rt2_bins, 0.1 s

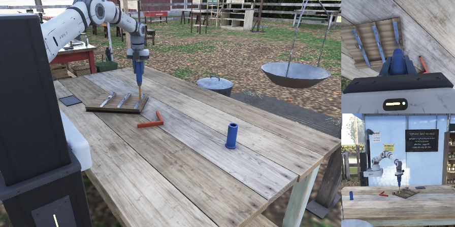R 451 -622 210, 2 0 -100, -74 -67 -2, 32. Base. Camera -689 23 578, 72 -54 -44, -61 -80 0

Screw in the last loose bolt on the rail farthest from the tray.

0 128 128 128 128 128 109 255 128 128 128
